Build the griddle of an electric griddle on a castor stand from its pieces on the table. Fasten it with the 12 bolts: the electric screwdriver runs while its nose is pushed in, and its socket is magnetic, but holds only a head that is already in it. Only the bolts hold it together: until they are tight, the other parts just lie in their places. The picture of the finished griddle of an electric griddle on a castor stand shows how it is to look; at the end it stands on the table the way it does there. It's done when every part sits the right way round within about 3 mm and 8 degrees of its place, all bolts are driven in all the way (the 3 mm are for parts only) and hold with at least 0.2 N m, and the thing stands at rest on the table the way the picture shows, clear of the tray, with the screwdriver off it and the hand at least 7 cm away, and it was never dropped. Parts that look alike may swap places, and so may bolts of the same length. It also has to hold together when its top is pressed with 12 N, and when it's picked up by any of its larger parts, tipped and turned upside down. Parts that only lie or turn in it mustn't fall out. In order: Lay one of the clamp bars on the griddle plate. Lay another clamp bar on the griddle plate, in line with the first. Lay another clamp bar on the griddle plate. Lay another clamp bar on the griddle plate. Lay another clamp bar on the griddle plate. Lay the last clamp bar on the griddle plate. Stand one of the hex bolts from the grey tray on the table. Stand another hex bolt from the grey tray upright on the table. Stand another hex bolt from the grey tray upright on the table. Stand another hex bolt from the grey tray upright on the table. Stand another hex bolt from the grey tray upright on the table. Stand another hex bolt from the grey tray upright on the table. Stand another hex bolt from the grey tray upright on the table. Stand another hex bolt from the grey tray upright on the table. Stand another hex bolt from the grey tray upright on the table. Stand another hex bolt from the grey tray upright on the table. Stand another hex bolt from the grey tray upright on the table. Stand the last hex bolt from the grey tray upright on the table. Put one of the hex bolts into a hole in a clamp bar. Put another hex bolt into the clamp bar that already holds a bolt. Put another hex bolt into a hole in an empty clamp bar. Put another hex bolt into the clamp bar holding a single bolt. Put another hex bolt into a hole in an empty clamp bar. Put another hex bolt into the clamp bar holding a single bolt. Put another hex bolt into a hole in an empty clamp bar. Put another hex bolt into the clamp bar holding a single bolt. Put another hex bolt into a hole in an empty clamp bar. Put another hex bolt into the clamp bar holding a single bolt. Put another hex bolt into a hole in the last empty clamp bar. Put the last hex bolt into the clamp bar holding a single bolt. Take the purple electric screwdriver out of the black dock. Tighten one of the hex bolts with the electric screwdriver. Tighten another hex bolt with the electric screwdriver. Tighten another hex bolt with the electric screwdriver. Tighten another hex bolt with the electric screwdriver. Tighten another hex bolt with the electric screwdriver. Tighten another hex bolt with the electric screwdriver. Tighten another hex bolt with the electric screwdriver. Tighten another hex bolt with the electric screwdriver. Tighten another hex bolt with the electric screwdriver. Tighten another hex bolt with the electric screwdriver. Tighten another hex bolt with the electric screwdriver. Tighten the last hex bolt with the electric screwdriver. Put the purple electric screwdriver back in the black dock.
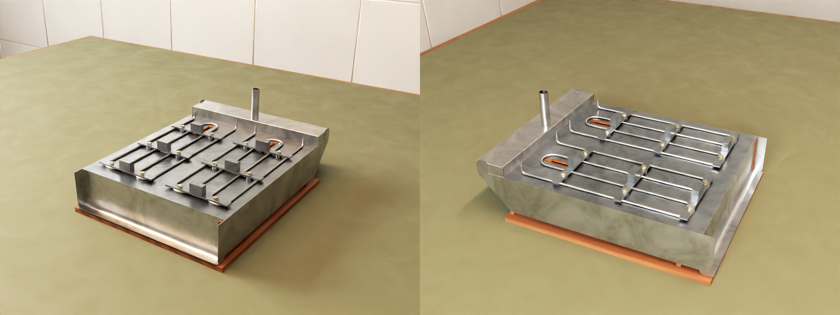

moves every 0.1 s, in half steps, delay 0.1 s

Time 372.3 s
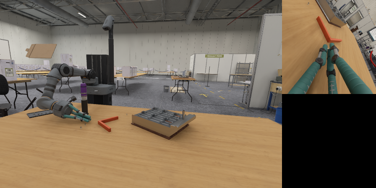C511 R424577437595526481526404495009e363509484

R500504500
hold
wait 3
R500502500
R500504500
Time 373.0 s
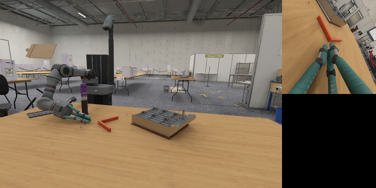C511 R424578437595526481526404495009e363510484

hold
R500502500
R500502500
R500504500
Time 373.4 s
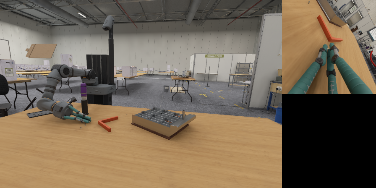C511 R424578437595526481526404495009e363510483

hold
R500500500
hold
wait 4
R500500500500500500504
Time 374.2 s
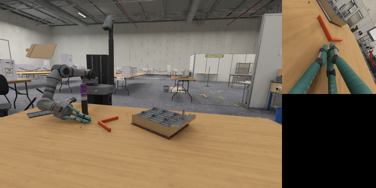C511 R424578437595526481526404495009e363510483

hold
hold
hold
hold
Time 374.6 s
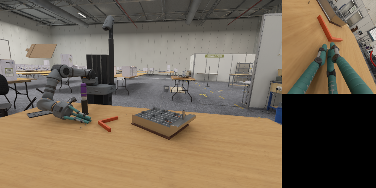C511 R424578437595526481526404495013e363510483

R497500500
R493498502
R488494503
R483490502501500498520
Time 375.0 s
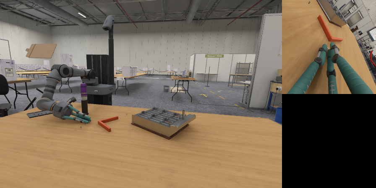C511 R423578438595526481526404495013e362510484

R484486501
R489482502500500500500
R493484502
R496488502
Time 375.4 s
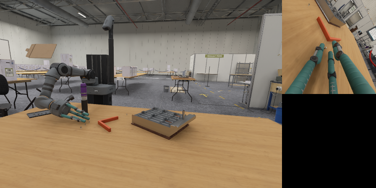C511 R420574438595526481526403495033e360507485

R497494500
hold
hold
hold
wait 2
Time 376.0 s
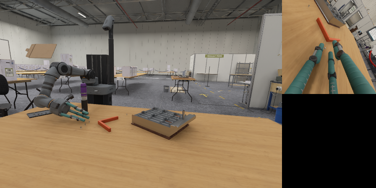C511 R419574438595526481525403495033e360506485

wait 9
R500498500
R500490500
R497484500502500501500
R494482501504500501500
R489486502508502503500
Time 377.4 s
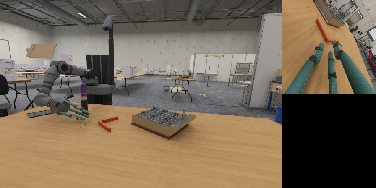C511 R419571438595527481526404493033e360504485

R481492506514504505500
R471498508521506508500
R460500510528508509500
R452498511532510511500
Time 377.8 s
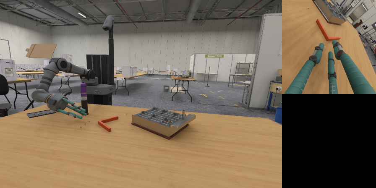C511 R413570440592535482530408477033e357498488

R449498512532512511500
R452500511533514512500
R452500511533514512500
R452498511530516513500
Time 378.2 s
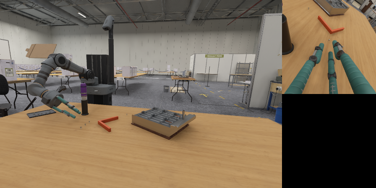C511 R402569442586547483534419452033e353491491

R452498511530516513500
R453498512532516514500
R453498512530518513500
R453500512529520514500
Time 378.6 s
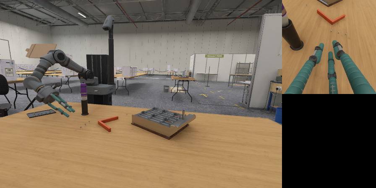C511 R392569445580558484534435432033e352486494

R453500512529520514500
R454500511528520513500
R452500511528522513500
R452498511528524513500
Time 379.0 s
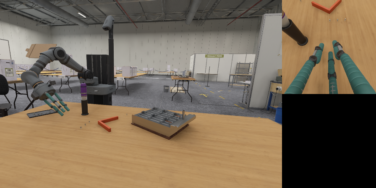C511 R381569448570570486526457413033e350480499

R452498511525524514500
R452498511525524514500
R452498511524524515500
R453500510524526515500
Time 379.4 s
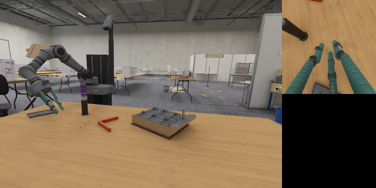C511 R370569450560579488512476404033e349476502

R453500510524528515500
R452500511521528516500
R450500513519528514500
R453498512519528514500
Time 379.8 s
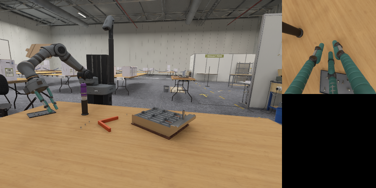C511 R360568453550586489494491401033e349474504

R452500511518528516500
R452500511518530516500
R453500512518530516500
R453500512515530516500
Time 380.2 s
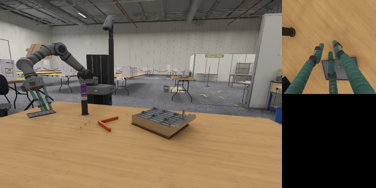C511 R348568456536593493470504405033e349472506

R453500510514530518500
R453500510512532517500
R453500510512532517500
R453500512511532518500
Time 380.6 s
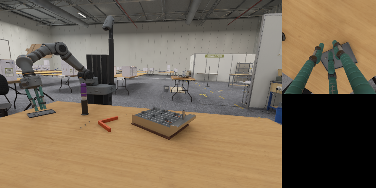C511 R338568458522597495447508416033e349471507

R453500512510532517500
R453500512508532516500
R453500510507530518500
R458500509507528518500
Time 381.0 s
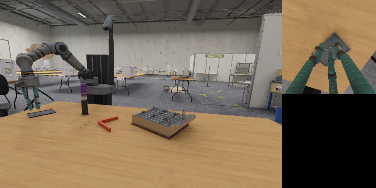C511 R327568461509600498427505432033e350471508

R467500508505524514500
R474504505503518510500
R482512504502512507500
R492518504501506506500
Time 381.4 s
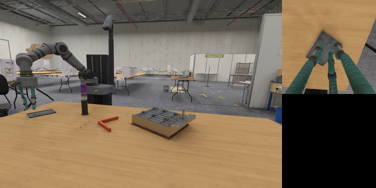C511 R321569462501600500418501443033e350472507

R499522502
R500520500
R498512499
R500506500
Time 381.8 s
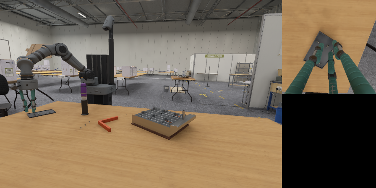C511 R321573462500600500417500444033e350473507

hold
hold
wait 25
R500500500500500500480
hold
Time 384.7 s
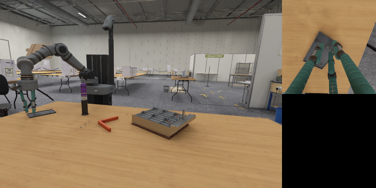C511 R321574462500600500417500444033e350473507

hold
hold
hold
hold
